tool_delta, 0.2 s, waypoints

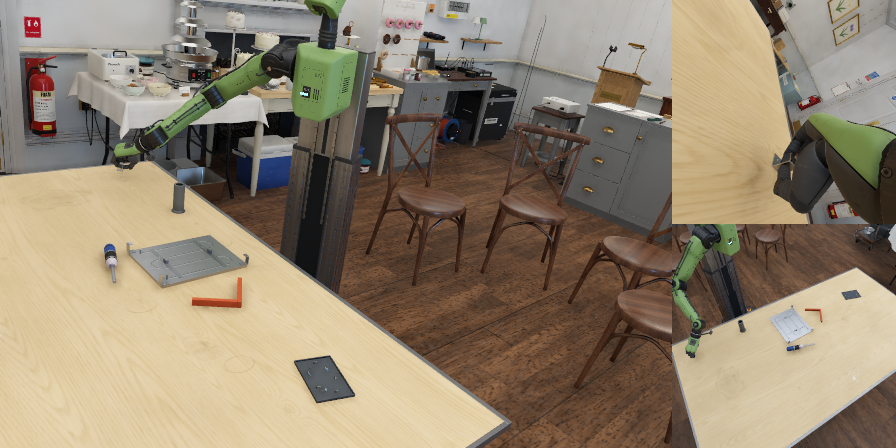R -714 864 2217, -22 89 40, -97 -17 -16, 0, tips 18 38 106, 20 50 107, 7 45 63, -10 43 55. Base. Camera 1657, 6 40 91, 99 -15 0

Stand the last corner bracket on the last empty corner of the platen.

R496501491t502509495i502491494m500500501r500500500 B500500500
